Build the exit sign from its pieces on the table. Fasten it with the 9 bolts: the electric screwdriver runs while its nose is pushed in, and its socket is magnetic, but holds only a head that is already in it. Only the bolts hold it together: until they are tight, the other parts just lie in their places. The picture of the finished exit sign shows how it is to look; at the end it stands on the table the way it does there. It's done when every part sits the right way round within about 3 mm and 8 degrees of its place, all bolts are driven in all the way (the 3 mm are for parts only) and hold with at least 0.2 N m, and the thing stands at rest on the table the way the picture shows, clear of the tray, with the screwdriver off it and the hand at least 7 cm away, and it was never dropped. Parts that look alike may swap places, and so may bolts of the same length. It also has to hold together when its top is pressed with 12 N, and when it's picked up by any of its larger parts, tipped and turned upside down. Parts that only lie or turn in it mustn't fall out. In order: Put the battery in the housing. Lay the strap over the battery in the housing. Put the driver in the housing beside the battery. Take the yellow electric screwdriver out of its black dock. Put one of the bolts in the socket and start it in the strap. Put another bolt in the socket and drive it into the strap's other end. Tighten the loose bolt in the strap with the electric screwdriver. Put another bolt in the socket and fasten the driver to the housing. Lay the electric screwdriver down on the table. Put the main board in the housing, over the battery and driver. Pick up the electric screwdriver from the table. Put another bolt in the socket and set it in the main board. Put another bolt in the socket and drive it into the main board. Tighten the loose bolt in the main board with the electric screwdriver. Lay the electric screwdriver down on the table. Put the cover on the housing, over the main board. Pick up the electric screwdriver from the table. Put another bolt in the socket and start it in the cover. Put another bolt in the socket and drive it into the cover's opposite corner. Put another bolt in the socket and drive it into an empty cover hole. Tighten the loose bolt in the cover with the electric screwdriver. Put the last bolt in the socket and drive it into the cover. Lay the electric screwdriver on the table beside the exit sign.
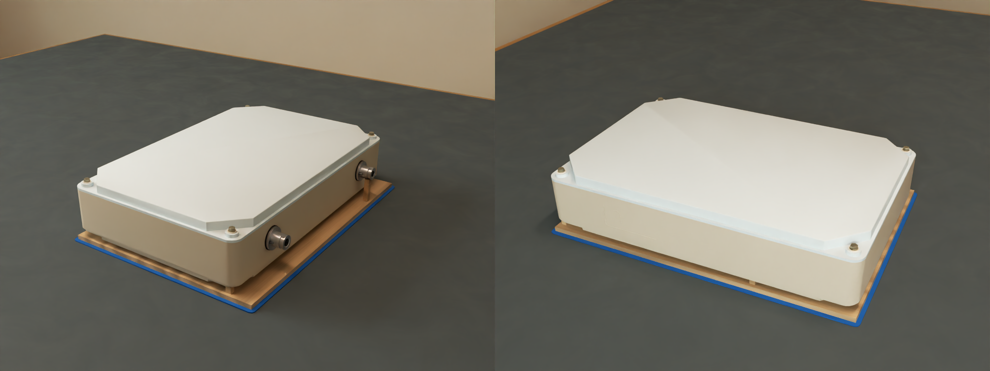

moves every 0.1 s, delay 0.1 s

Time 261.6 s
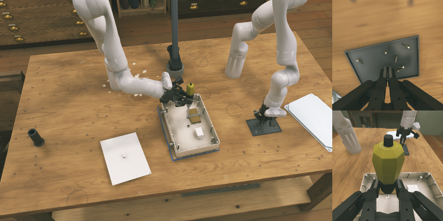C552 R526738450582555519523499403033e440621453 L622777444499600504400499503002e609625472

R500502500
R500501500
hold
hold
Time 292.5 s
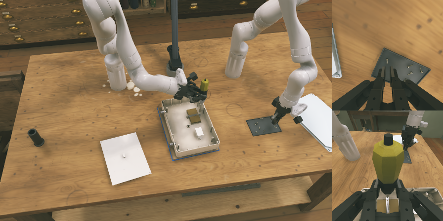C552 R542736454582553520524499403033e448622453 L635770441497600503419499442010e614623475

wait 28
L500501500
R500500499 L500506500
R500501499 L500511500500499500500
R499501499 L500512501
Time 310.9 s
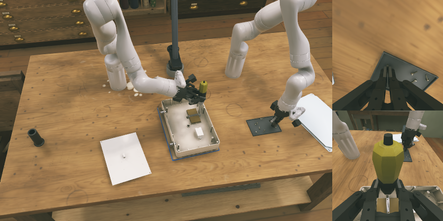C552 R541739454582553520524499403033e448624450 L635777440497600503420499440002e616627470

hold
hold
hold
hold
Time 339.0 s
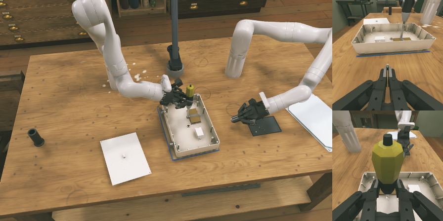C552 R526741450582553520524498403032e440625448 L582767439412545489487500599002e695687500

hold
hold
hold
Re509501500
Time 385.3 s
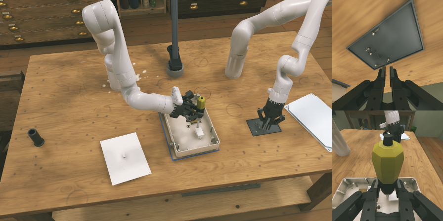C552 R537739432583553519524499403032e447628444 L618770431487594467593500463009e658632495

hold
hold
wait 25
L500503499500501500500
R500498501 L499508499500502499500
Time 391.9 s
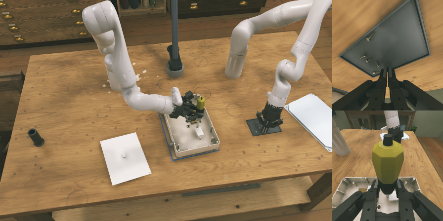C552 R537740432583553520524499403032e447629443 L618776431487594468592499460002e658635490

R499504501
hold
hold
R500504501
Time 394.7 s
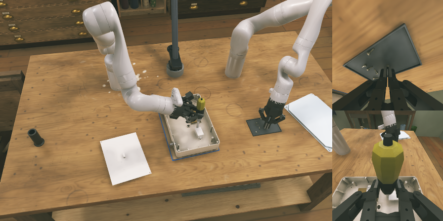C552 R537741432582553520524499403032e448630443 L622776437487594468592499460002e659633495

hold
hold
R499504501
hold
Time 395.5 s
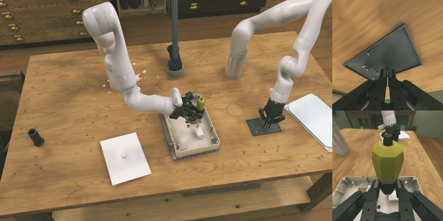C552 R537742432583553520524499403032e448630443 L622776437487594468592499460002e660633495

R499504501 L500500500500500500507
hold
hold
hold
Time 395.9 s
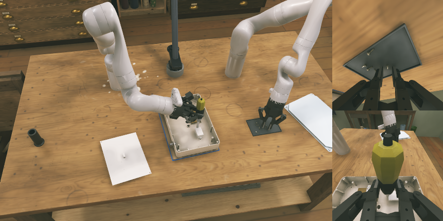C552 R537742432583553520524499403032e448630443 L622776437487594468592499460016e660633495

hold
L501498500
L501493499502498499500
R499504501 L500489499503497498500e504499508
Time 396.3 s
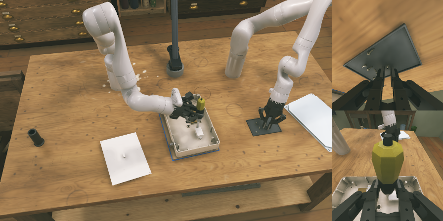C552 R537742432583553520524499403032e448630443 L622776437487594468592499460013e660633495

L498488499506496498500
L500491499510494497500
L499491497513492496500
L498492498514490496500
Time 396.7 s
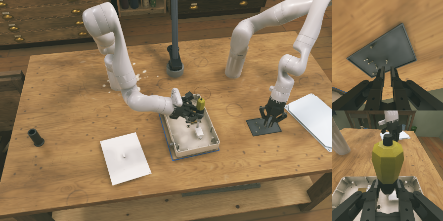C552 R537742432583553520524499403032e448630442 L623771436492597475594499466013e661633497

L498494498514490496500
L499502499511493497500
L499508500507496498500
L500508501
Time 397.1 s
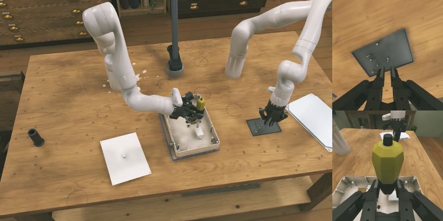C552 R537742432583553520524499403032e448630442 L622769436499600493598499478013e657635488

hold
hold
hold
hold
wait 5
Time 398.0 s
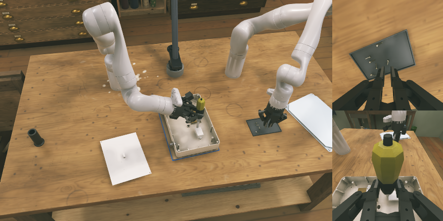C552 R537742432583553520524499403032e448630442 L622771436500600495598499480013e656636485

hold
hold
hold
hold
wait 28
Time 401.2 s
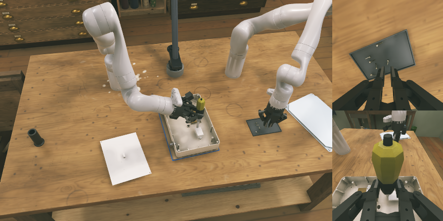C552 R537742432583553520524499403032e448630442 L622771436500600495598499480013e656636485

hold
hold
R499502501 L500502500500503500497
R499499501 L499507500500508500500
R499497501 L499510501500511501500
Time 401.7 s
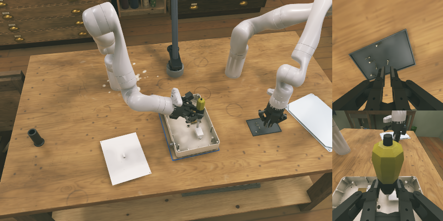C552 R537741432583553520524499403032e448630443 L622771436500600495597499477010e657636485

R499496501 L498511501500510500500
R499484501 L499509500500506500500
R498464502 L498507499500503500500
R494452500500500502500 L501504500
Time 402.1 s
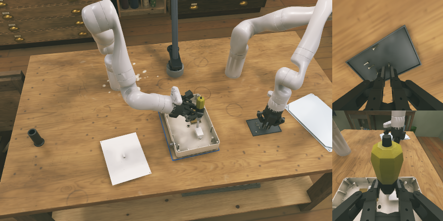C552 R536737432583553520523500403032e447628444 L622776436499600496594499465010e659640483

R486457496499501505500 L499502500
R474471490498503508500
R462488485497504512500
R454503480497505515500 L500500500500500500490
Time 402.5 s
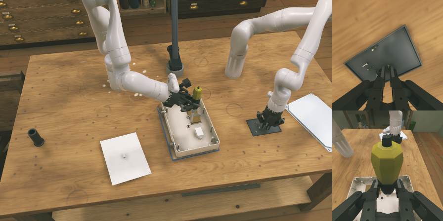C552 R528722430577561516520500402032e444616462 L621777436499600496594499465010e659641482

R451511478497505516500
R451514480497505517500
R449515482498505517500
R450513482498505517500
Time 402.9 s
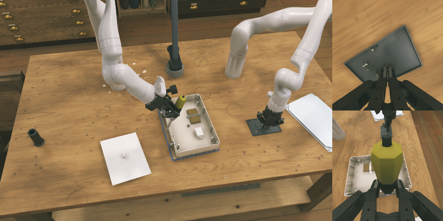C552 R507727422562578508513500401032e442612470 L621777436499600496594499465002e659641482

R450514482498506517500
R451515482499506517500
R450515480499506517500
R450515479499505517500
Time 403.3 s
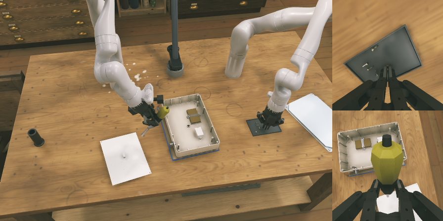C552 R486733415542591503504501400032e443611473 L621777436499600496594499465002e659641482

R450514482500505517500
R450515484500505517500
R450515484500506517500
R451516483501506517500
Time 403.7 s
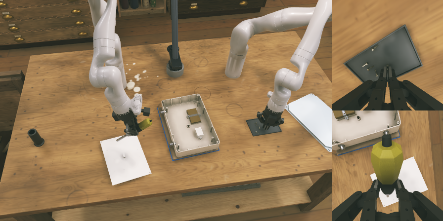C552 R465740408519598500496501400032e446612470 L621777436499600496594499465002e659641482

R452516482501505518500
R452516482502505518500
R451514483502505517500
R449514483502505517500
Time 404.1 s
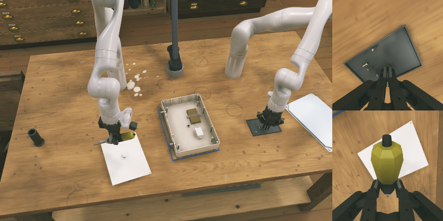C552 R445746400494600502488502401032e453617462 L621777436499600496594499465002e659641482

R448515482502505517500
R449517482503505517500
R450518482503506517500
R453521483503506517500
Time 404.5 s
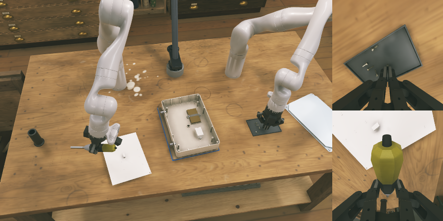C552 R424753393471595508479502402032e460627450 L621777436499600496594499465002e659641482

R456525485504505516500
R464528490504504514500
R475530495502503510500
R487528498501501506500
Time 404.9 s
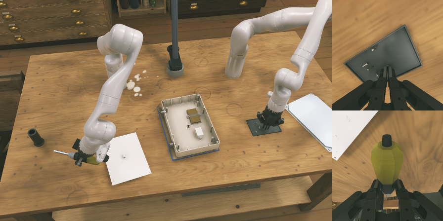C552 R407764388453587516471502404032e466644434 L621777436499600496594499465002e659641482

R495523498
R499515499
R499509499
R499505500
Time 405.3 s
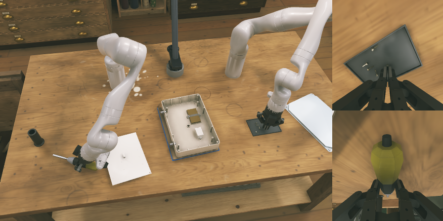C552 R405773387450585517471502404032e469653429 L621777436499600496594499465002e659641482

R500503500
hold
hold
hold
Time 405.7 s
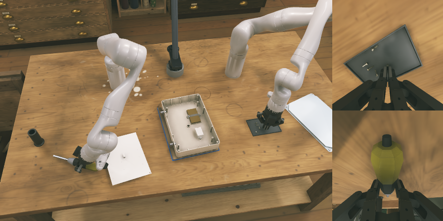C552 R405774387449585517471502404032e469654428 L621777436499600496594499465002e659641482

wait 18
R500501500500500500518
hold
hold
hold
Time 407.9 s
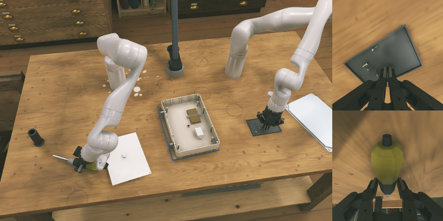C552 R405775387449584517471502404052e470654428 L621777436499600496594499465002e659641482

R500499500
R500491500
R501481500500500500488
R509473501499496498500
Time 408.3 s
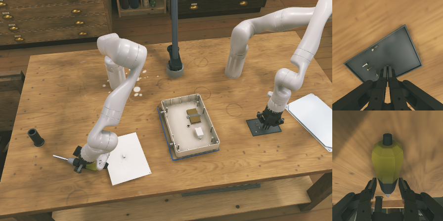C552 R405773388449585517471502404051e469654428 L621777436499600496594499465002e659641482

R520472503499492495500
R530478504498488492500
R536487506498486490500
R540493508499484490500
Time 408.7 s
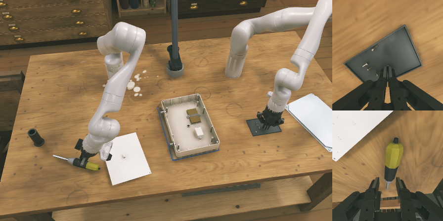C552 R412763388454588510482501402039e469641438 L621777436499600496594499465002e659641482

R541495508500484490500
R542496507500484490500
R539496507500485489500
R540495508501484489500
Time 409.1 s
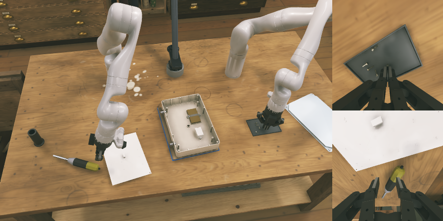C552 R429760392466594500505502400038e466631448 L621777436499600496594499465002e659641482

R538494509502485490500
R539496508503485490500
R536498507503486490500e482492503
R525505505502490493500
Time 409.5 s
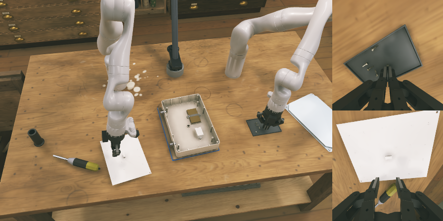C552 R446758395481598496528501404038e460624454 L621777436499600496594499465002e659641482

R512511502
R503511501501499499500
R501505501
hold
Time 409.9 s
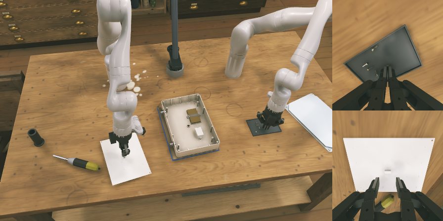C552 R453762396487599496537502407038e458625452 L621777436499600496594499465002e659641482

hold
hold
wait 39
R500503500
R499511500
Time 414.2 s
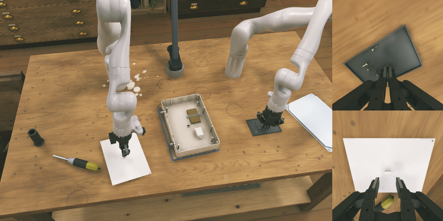C552 R453762396487599496537501407039e458625452 L621777436499600496594499465002e659641482

R498520501500500499500
R498521501
R499516499
R500511499
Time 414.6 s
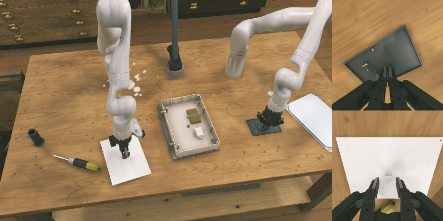C552 R452769397488599497537501407038e458628448 L621777436499600496594499465002e659641482

R500507499
R500504499
R501502499
R500501500
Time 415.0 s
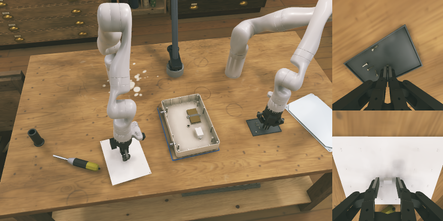C552 R452772396488599496537501407039e458630446 L621777436499600496594499465002e659641482

hold
hold
R500500500500500500461
hold
hold
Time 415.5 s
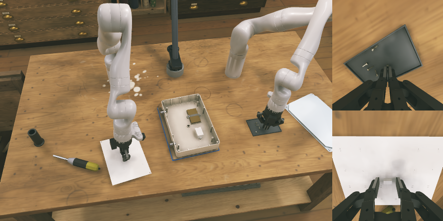C552 R452772396488599496537501407039e458630445 L621777436499600496594499465002e659641482

hold
hold
hold
hold
R500501500
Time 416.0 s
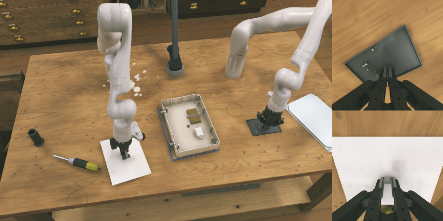C552 R452772396488599496537501407017e459630446 L621777436499600496594499465002e659641482

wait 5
R500496500
R501486501
R504472501
R510461503501501499500
R516455506501502499500
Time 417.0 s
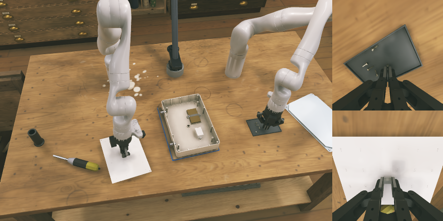C552 R453766397488599496537501407017e458626450 L621777436499600496594499465002e659641482

R523456511501502499500
R531463517501502499500
R536473522501502499500
R539483525501502499500
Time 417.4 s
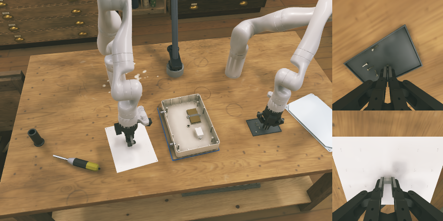C552 R463749401490599497535501406017e458618462 L621777436499600496594499465002e659641482

R542493527501502498500
R546498526501502498500
R549501526501502498500
R550502526501502498500
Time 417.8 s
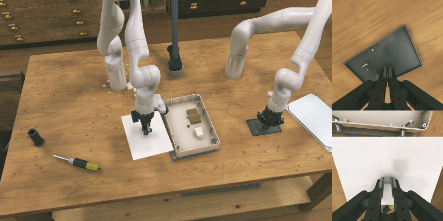C552 R480744412492600498532501405017e463616471 L621777436499600496594499465002e659641482

R548501527501502498500
R545499526
R544498526501501498500
R544501526501502498500
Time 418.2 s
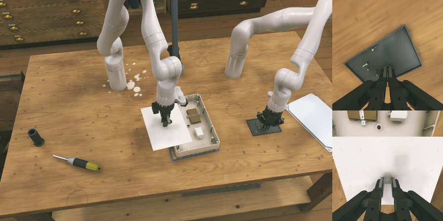C552 R501744423495600499529501404017e471616476 L621777436499600496594499465002e659641482

R545504527500502498500
R541510525500502499500
R534518520501502499500e519510500
R523522513501501498500
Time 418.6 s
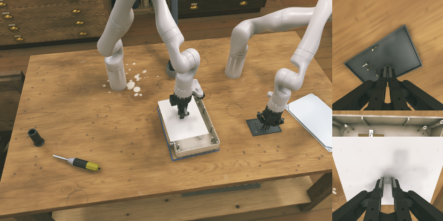C552 R519746434497600500526501403017e479619480 L621777436499600496594499465002e659641482

R512520507
R504515502
R501511500
R500507500
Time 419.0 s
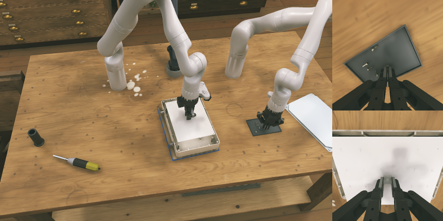C552 R526755438498600501525501403017e485622478 L621777436499600496594499465002e659641482

R500504499
hold
hold
R500500500
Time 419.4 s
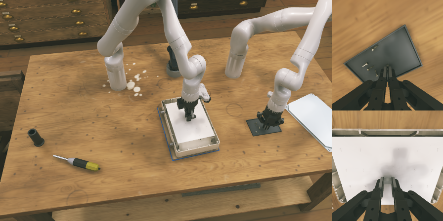C552 R526757438498600501525501403017e486623477 L621777436499600496594499465002e659641482

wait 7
R500501500
R500506500
R500511501
R500512501
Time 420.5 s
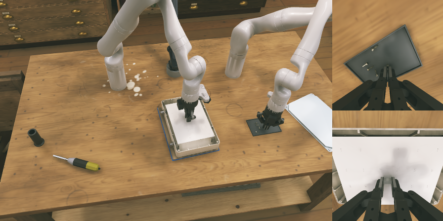C552 R526759438498600501525501403017e486624477 L621777436499600496594499465002e659641482

R501509501
R500507501
R500505500
R500503500
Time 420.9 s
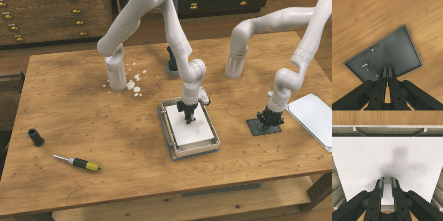C552 R526762438498600501525501403017e488626476 L621777436499600496594499465002e659641482

R499502500
hold
hold
hold
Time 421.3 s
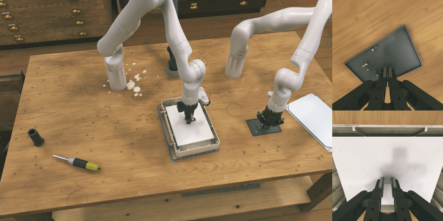C552 R526763438498600501525501403017e488626475 L621777436499600496594499465002e659641482

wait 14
R499502500500501500519
L499494500501498500500
R499501500 L498486501503495499500
R500493500 L495484500505491498500
R501481500500500500515 L491490501508486498500
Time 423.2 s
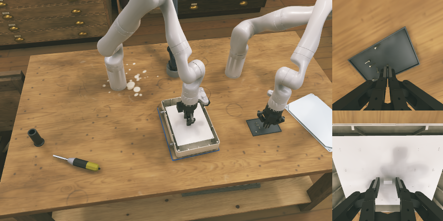C552 R526763438498600501525501403036e489626475 L621773436500600498595499470002e658639483

R493470497500501501500 L488495502509484498500
R480466493501502503500 L488498503510483499500
R467477487502504505500 L488500503510483500500
R457494483502506506500 L489500501510483500500
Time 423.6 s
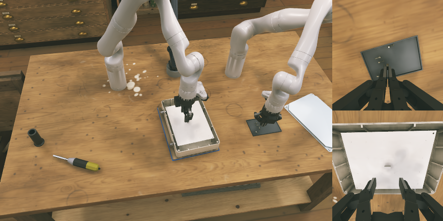C552 R521751436496600501523502403052e483621479 L616771437501599511600499493002e652639477

R451506482502506508500 L489500501510484500500
R449506480501506508500 L489500502509484501500
R449505480501507507500 L489500502509483502500
R449505479501507507500 L489499503509483502500
